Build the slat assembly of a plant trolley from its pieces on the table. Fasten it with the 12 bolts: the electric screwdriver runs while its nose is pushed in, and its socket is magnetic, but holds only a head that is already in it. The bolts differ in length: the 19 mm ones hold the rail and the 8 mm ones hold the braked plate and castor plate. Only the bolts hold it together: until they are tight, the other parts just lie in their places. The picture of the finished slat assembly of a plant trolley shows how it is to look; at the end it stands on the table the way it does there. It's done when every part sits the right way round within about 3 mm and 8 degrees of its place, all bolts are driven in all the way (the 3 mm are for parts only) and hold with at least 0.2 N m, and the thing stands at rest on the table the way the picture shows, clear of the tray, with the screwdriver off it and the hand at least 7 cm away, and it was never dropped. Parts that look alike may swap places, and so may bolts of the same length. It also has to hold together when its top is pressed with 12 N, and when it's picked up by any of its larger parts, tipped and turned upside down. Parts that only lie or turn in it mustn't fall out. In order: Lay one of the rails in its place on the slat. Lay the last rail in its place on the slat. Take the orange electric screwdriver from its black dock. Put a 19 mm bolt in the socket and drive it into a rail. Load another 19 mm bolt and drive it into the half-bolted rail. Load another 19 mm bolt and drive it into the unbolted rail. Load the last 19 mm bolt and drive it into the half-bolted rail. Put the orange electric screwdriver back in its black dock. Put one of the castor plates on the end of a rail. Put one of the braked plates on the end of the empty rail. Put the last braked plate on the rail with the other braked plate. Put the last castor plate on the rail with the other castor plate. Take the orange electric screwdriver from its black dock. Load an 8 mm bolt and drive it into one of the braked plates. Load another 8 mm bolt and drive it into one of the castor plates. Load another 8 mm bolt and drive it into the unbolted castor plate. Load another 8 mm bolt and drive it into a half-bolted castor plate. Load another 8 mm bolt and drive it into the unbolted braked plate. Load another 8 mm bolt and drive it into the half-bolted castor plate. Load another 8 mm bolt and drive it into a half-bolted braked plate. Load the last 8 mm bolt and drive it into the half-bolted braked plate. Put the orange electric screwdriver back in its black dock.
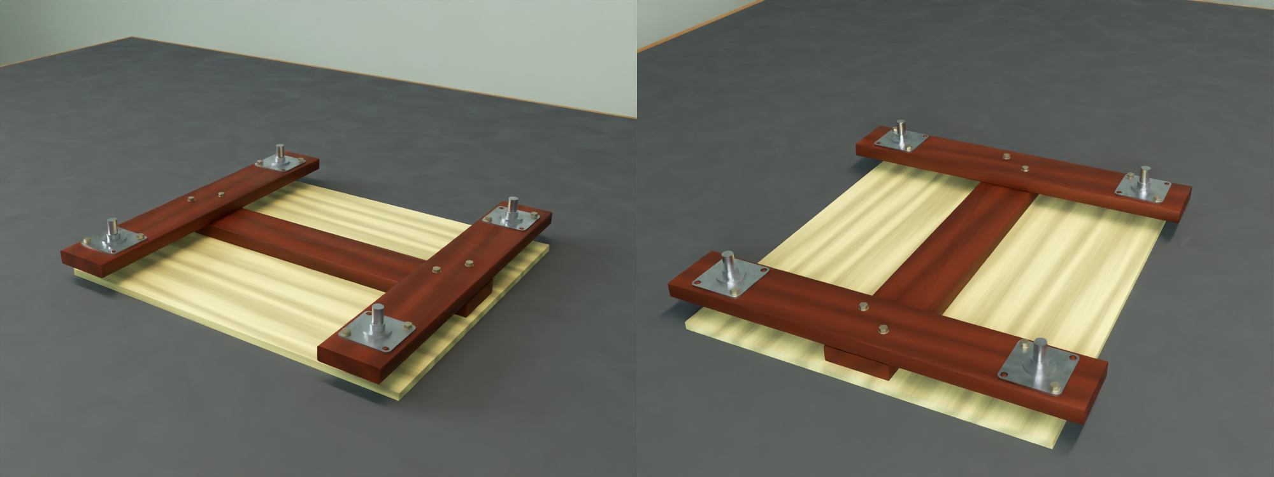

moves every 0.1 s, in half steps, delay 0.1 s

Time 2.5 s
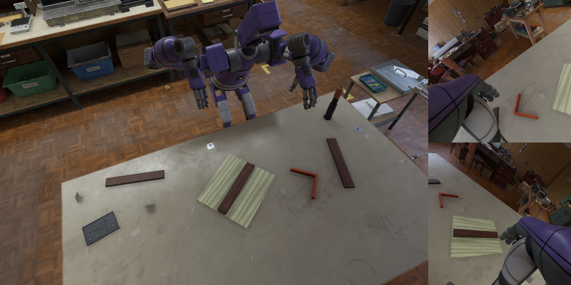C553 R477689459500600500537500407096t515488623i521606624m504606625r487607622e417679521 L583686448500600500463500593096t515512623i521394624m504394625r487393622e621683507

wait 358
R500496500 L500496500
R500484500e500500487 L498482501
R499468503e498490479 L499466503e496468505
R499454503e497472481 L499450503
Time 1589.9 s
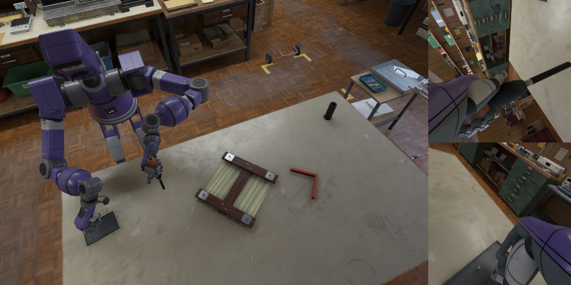C553 R357770341507600495441500419000t519541593i516557624m507544574r490540566e303738401 L445703364570534437569491571000t565404579i521470572m505474564r489475557e475689468

Ri501496499
Rt500500498i500497499
hold
Ri500499500
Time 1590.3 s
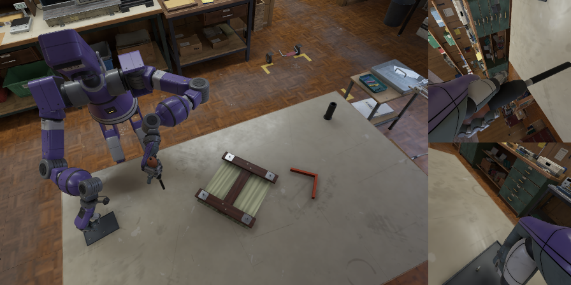C553 R357770341507600495441500419000t521544581i517549625m507544574r490540566e303738401 L445703364570534437569491571000t565404579i521470572m505474564r489475557e475689468

hold
hold
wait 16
R506502499
R516506496
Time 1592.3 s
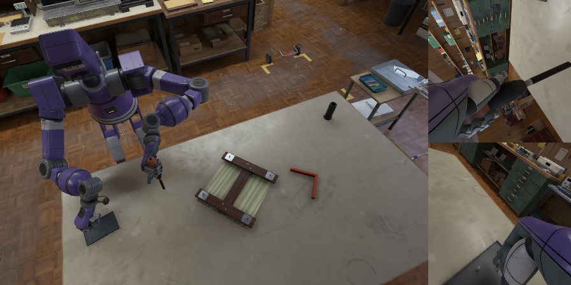C553 R357770341507600495441500419000t521544581i517548625m507544574r490540566e303738401 L445703364570534437569491571000t565404579i521470572m505474564r489475557e475689468

R528508492
R536510490
R534512491
R523514492e518496495
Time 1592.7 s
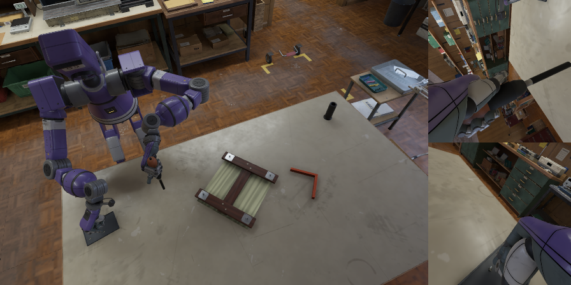C553 R363772339507600495441500419000t521544581i517548625m507544574r490540566e309737400 L445703364570534437569491572000t565404579i521470572m505474564r489475557e475689468

R512514496 Le500492500
R504514498
R500512500
R497512504
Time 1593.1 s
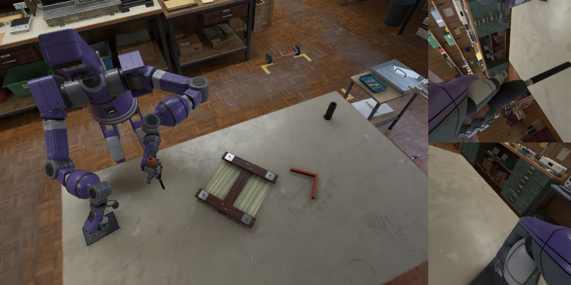C553 R365775338507600495441500419000t521544581i517548625m507544574r490540566e312737400 L445702364570534437569491571000t565404579i521470572m505474564r489475557e475688468

R497508504
R496506505
R497502506
R497502508
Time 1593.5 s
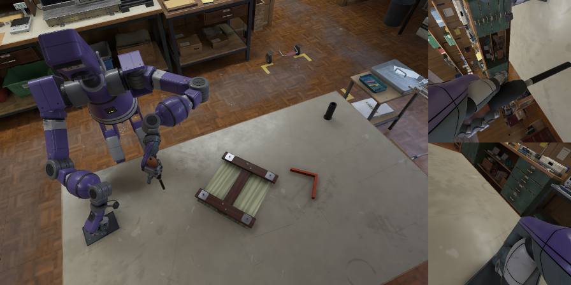C553 R365776339507600495441500419000t521544581i517548625m507544574r490540566e311738401 L445703364570534437569491571000t565404579i521470572m505474564r489475557e475688469

R497500508
R497500506
R497500506
R494500505
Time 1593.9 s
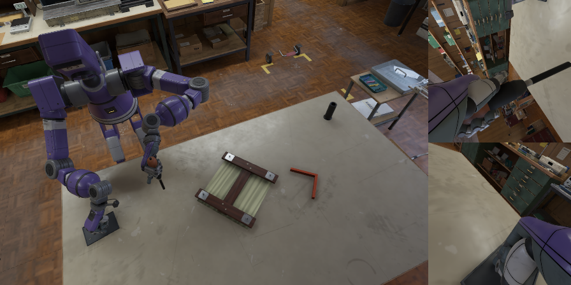C553 R364777341508600495441500419000t521544581i517548625m507544574r490540566e310738401 L445703364570534437569491571000t565404579i521470572m505474564r489475557e475688469

R494500505
R494500505
R494500505
R494500505
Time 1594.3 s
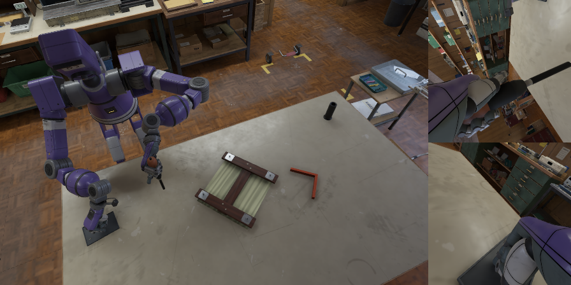C553 R363777342507600495441500419000t521544581i517548624m507544574r490540566e309739402 L445703364570534437569491571000t565404579i521470572m505474564r489475557e475688469

R493500504
R494500501
R494500501
R492500502
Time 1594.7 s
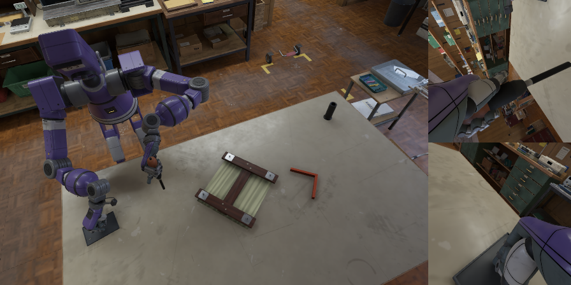C553 R362777343507600495441500419000t521544581i517548625m507544574r490540566e307739402 L445703364570534437569491571000t565404579i521470572m505474564r489475557e475688469

R492500502
R491500500
R493500499
R493500499
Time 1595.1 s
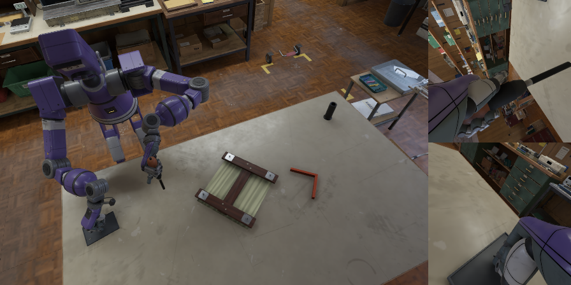C553 R360777343507600495441500419000t521544581i517548625m507544574r490540566e306740403 L445703364570534437569491571000t565404579i521470572m505474564r489475557e475688469

hold
R496500500
R497496499
R498490501
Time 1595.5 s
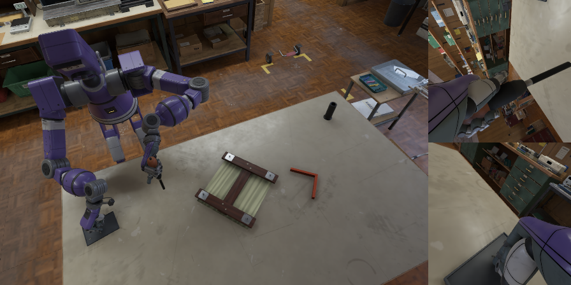C553 R359777343508600495441500419000t521544581i517548625m507544574r490540566e305740403 L445703364570534437569491571000t565404579i521470572m505474564r489475557e475688469

R499484503
R500484504
R498486501
R495492498500498500500
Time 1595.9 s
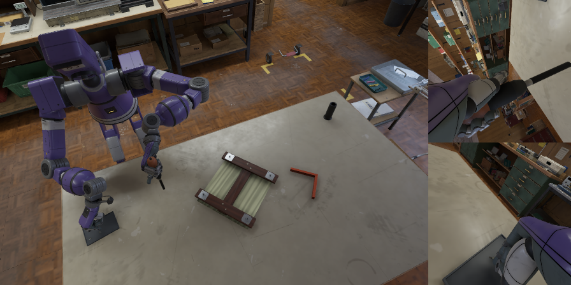C553 R359774343508600495441500419000t521544581i517548625m507544574r490540566e304739403 L445703364570534437569491571000t565404579i521470572m505474564r489475557e475688469

R489492497497492499500
R485490497497488499500
R485490497499488498500
R486492494500490500500
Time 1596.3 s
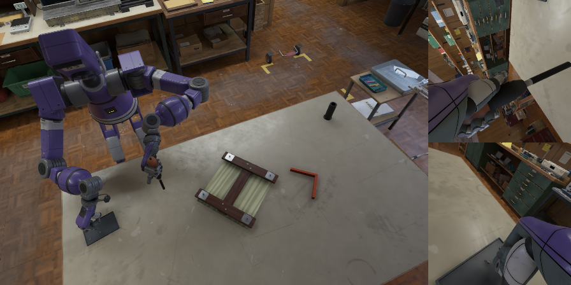C553 R356772342508599494446499416000t521544581i517548625m507544574r490540566e301739402 L445703364570534437569491571000t565404579i521470572m505474564r489475557e475688469

R488494495500492500500
R492496497
R496498500500498500500
R497498499500498500500
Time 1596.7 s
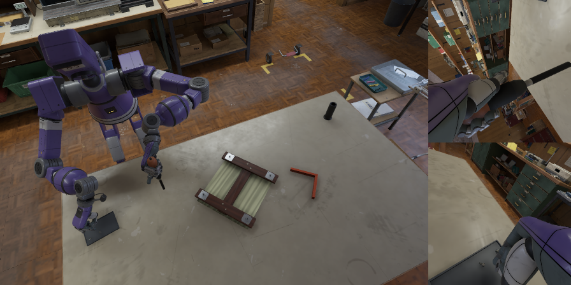C553 R354771342509599494450499413000t521544581i517548625m507544574r490540566e297738403 L445703364570534437569491571000t565404579i521470572m505474564r489475557e475688469

hold
R500500500
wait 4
Rt500500504i499505502
Rt499496522i498521504
Rt496476540i497541503
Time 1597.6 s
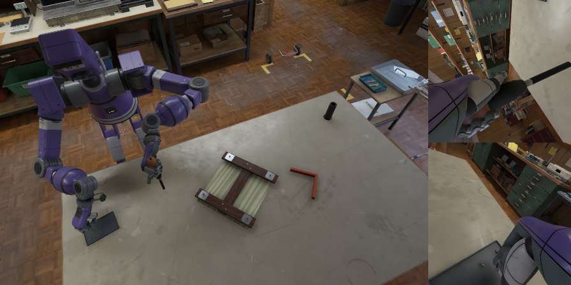C553 R354770342509599494451499413000t521544581i517548625m507544574r490540566e297738403 L445703364570534437569491571000t565404579i521470572m505474564r489475557e475688469

Rt495452538i499548499
Rt496449521i500540496
Rt498469505
Rt499485498
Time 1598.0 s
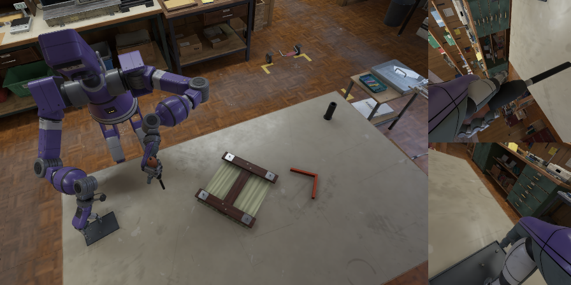C553 R354770342509599494451499413051t516503625i515594627m507544574r490540566e297738403 L445703364570534437569491571000t565404579i521470572m505474564r489475557e475688469

hold
Ri500503499
hold
hold
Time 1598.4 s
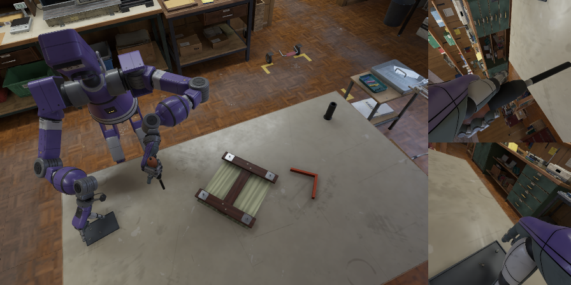C553 R354770342509599494451499413070t515489623i515604624m507544574r490540566e297738403 L445703364570534437569491571000t565404579i521470572m505474564r489475557e475688469

Rt500506501i500498501
Rt500512501i500492501
Rt500514500i500489501
Rt500512496i500488500
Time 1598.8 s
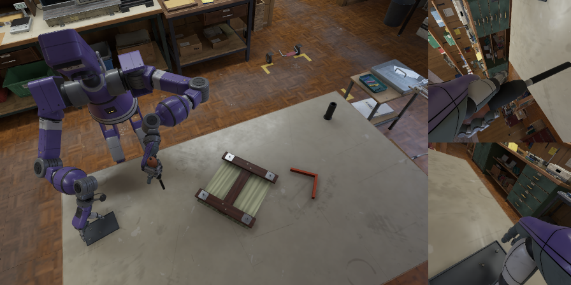C553 R354770342509599494451499413060t515497624i515599625m507544574r490540566e297738403 L445703364570534437569491571000t565404579i521470572m505474564r489475557e475688469

Rt500511489i500487491
Rt501512484i500487485
Rt501510487i501489484
Rt501511492i501490490
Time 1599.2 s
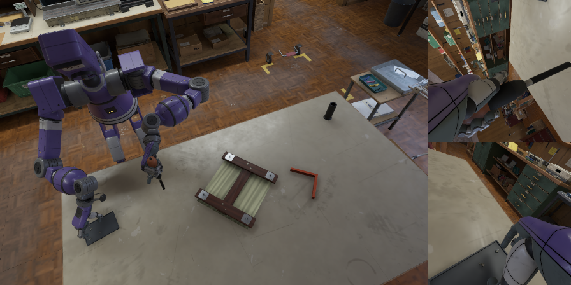C553 R354770342509599494451499413035t516513612i516581614m507544574r490540566e297738403 L445703364570534437569491571000t565404579i521470572m505474564r489475557e475688469

Rt500511497i501490497
Rt501511498i501490499
Rt501509499i502488500
Ri501495500
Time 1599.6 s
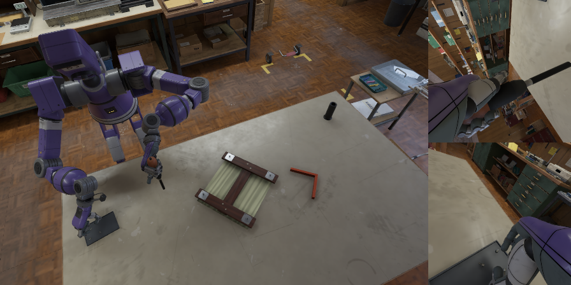C553 R354770342509599494451499413016t517526606i517569608m507544574r490540566e297738403 L445703364570534437569491571000t565404579i521470572m505474564r489475557e475688469

Rt500503500i500495500
Rt500503501i500499500
Rt499496500i500496499r500500499
Rt500499499i501493498m500500497r500500497
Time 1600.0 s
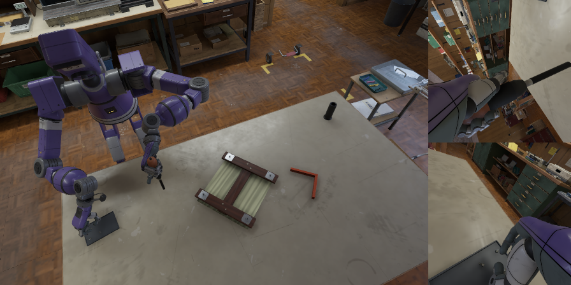C553 R354770342509599494451499413008t517531607i518563608m507544574r490540566e297738403 L445703364570534437569491571000t565404579i521470572m505474564r489475557e475688469

Rt500503498i501492497
Rt501505498m500500497r500500497
Rt501505498m500500497r500500497
Rt500501501i499506503m500500502r500500503
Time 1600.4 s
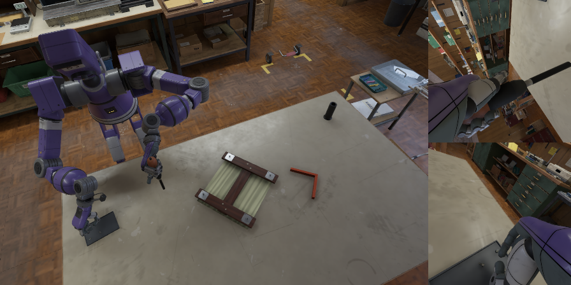C553 R354770342509599494451499413002t518533605i519555605m507544571r490540563e297738403 L445703364570534437569491571000t565404579i521470572m505474564r489475557e475688469

Ri499506503
Rm500500502
Rt500499501m499500502
hold
Rm500500502
hold
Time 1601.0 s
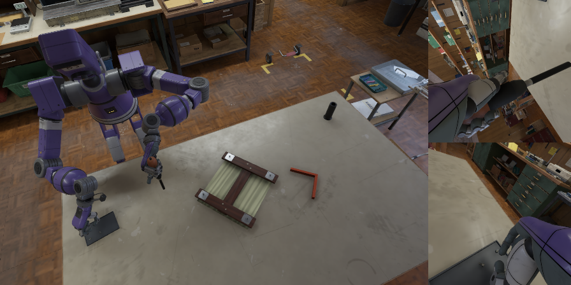C553 R354770342509599494451499413005t518533606i518561608m506544574r490540566e297738403 L445703364570534437569491571000t565404579i521470572m505474564r489475557e475688469

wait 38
R502502499i500499500
R505506497t500501500
R510512497500502500500t500502500i500498500
R518522495500504500500t500503499i500498499m500500499e518502495
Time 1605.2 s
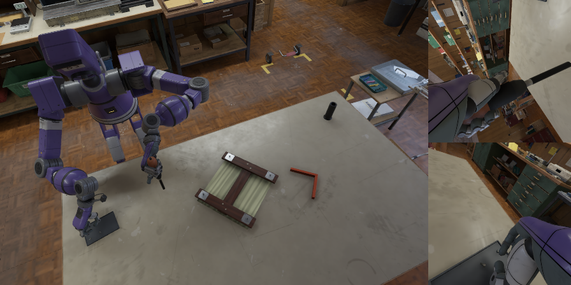C553 R355771341509599494451499413004t518533606i518560608m507544574r490540566e297738403 L445703364570534437569491571000t565404579i521470572m505474564r489475557e475688469

R523530492500504500500t500505498i501495498m500500497r500500497
R520528492t500506497i501494497
R515524494500502500500m500500497r500500497
R508520498t501504499i501496499m500500497r500500497
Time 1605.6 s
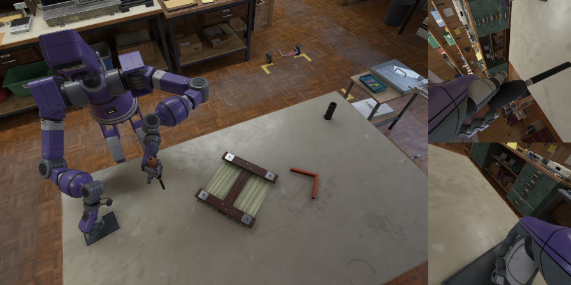C553 R359777340508599494449500414000t518539604i519555606m507544572r490540563e302739402 L445703364570534437569491571000t565404579i521470572m505474564r489475557e475688468

R504516500t500496503i499504503m500500502r500500503
R501512502m500499503
Ri499504502
R500502500m500500502
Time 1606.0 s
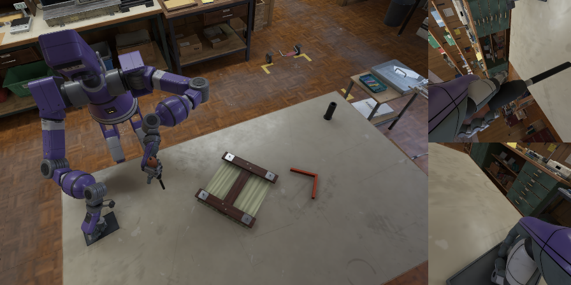C553 R360780340508599494448500414000t518537606i518557608m507543573r490540565e303740403 L445703364570534437569491571000t565404579i521470572m505474564r489475557e475688468

hold
hold
R500500500
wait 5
R500502500
R500504500
hold
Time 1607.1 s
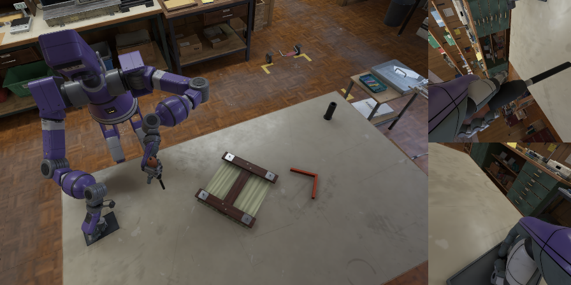C553 R360781339508599494448499414000t518535607i518558608m507543574r490540566e304740403 L445703364570534437569491571000t565404579i521470572m505474564r489475557e475688468

R498502501
R498502501
R498502501
R498502501
R496502502
R496502502
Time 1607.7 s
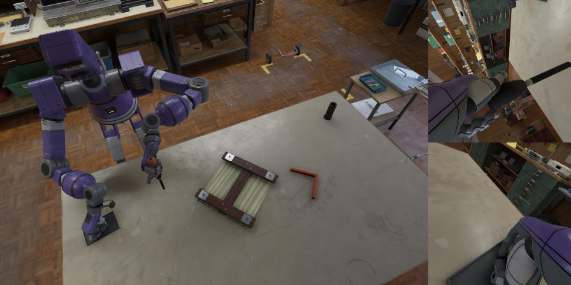C553 R360781340509599494448499414000t518536606i518558608m507543574r490540566e303740403 L445703364570534437569491571000t565404579i521470572m505474564r489475557e475688468

R496502502
Rt499503500i500497500
Rt499505500i500495500
R500502500
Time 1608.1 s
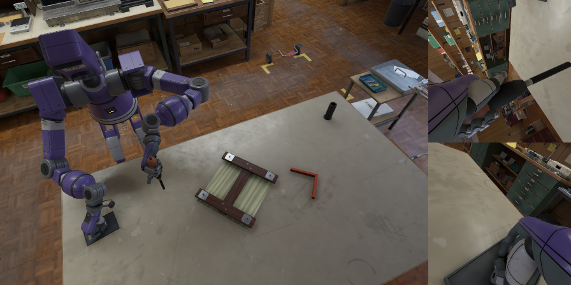C553 R359781340508599494448499415000t518536606i518557608m507543574r490540566e303740403 L445703364570534437569491571000t565404579i521470572m505474564r489475557e475688468

Rt500503500
Rt501500499i501498499
Rt501502498i501496498m500500497r500500497
Rt501503498
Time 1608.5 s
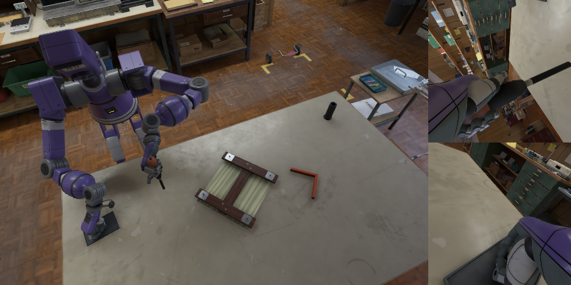C553 R359781340508599494448499415000t517540606i519554608m507543574r490540566e303740403 L445703364570534437569491571000t565404579i521470572m505474564r489475557e475688468

Rm500500497r500500497
Rm500500497r500500497
Rm500500497e550556560
Rm500500497r500500497
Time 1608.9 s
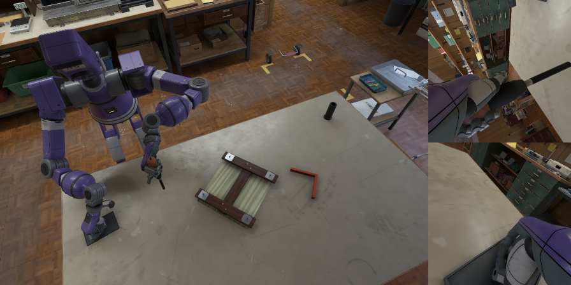C553 R359781340508599494448499415000t518540606i519553607m507543570r490540562e303740403 L445703364570534437569491571000t565404579i521470572m505474564r489475557e475688468

Rm500500497r500501497
Rm500500497
R499500498m500500497r500501498
R500496500m500500497r500501498
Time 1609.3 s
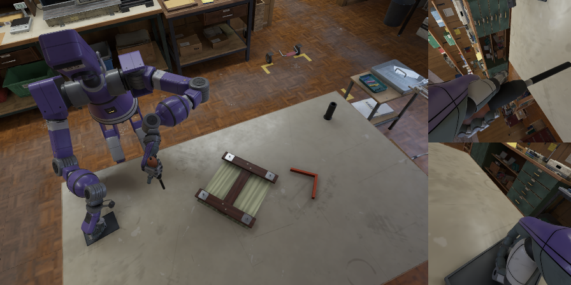C553 R359781340509599494448500414000t518540606i519553607m507543566r490541559e309747411 L445703364570534437569491571000t565404579i521470572m505474564r489475557e475688468

R500490500m500501498
R500484500r500501499
R498480501
R498476501t500503499
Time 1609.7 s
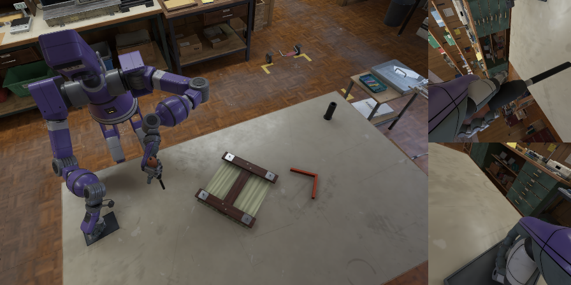C553 R359780340508599494448500414000t518540606i519553608m507544564r490542557e309747410 L445703364570534437569491571000t565404579i521470572m505474564r489475557e475688468

R500474500
R500480500
R500488500
Rm500500501
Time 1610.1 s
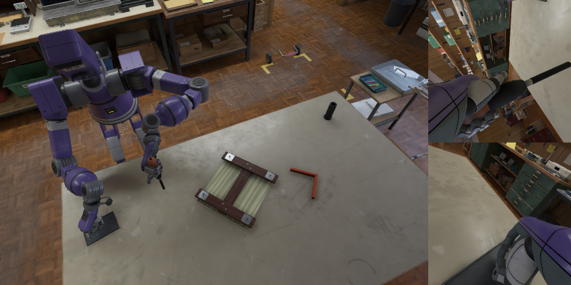C553 R359775340509599494448500415000t518540606i519553608m507544564r490542556e309746409 L445703364570534437569491571000t565404579i521470572m505474564r489475557e475688468

hold
Rr500500501
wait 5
Rt500502499
hold
hold
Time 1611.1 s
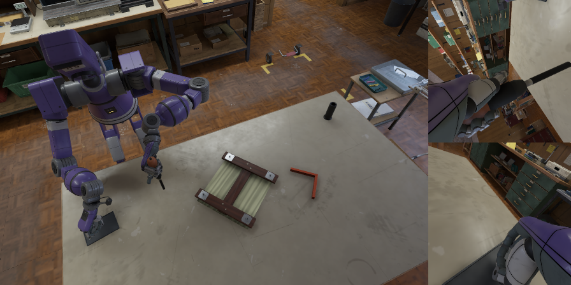C553 R359774340508599494448500415000t518540606i519553608m507544564r490542557e309746409 L445703364570534437569491571000t565404579i521470572m505474564r489475557e475688468

hold
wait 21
R500494500 L497500499501500502500
R500484500 L495500498502502504500
R503470501500494500500i501496497 L495500498
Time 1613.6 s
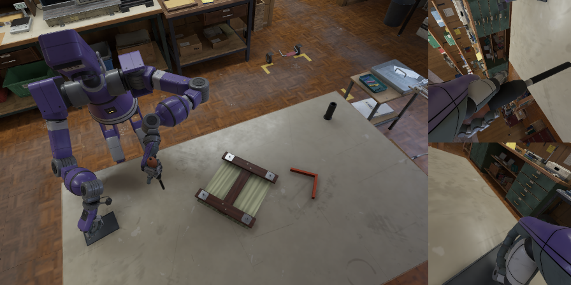C553 R359773340508599494448500415000t518540606i519553608m507544564r490542557e309746409 L445703364569534437570491571000t565404579i521470572m505474564r489475557e475688468

R505454504499486503500 L495498498
R508448507499478503500 L494500497504502503500
R511454508498470505500 L493500495
R514462509498464505500 L492498493503504505500
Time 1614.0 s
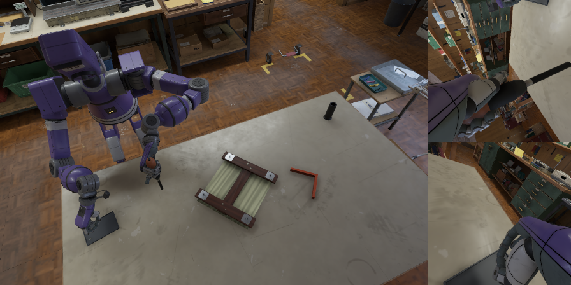C553 R360765341508600495456499410000t518540606i520553608m507544564r490542557e308744407 L444703363568536436571491570000t565404579i521470572m505474564r489475557e475688468

R515468510499460507500e476484485 L491498491503506505500
R515470510499462507500 L491498491503506505500
R513470511498462505500 L485500490505506506500
R513470511498462505500 L485500488506506508500
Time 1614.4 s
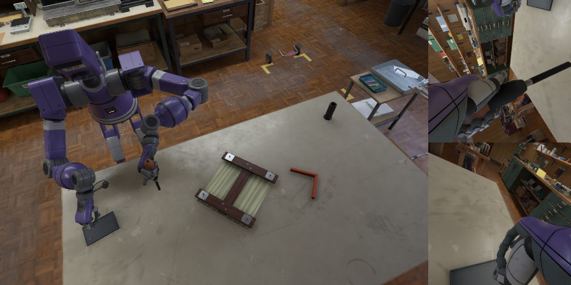C553 R363757343504600495486496401000t518540606i520553608m507544564r490542557e304741404 L442703361564539434574492567000t565404579i521470572m505474564r489475557e474687466

R510470511498462505500 L484500486506508508500
R512470510498460505500 L483500484505508509500
R513474511498462505500 L483500484505508509500
R511476512497462504500 L480498483507510510500
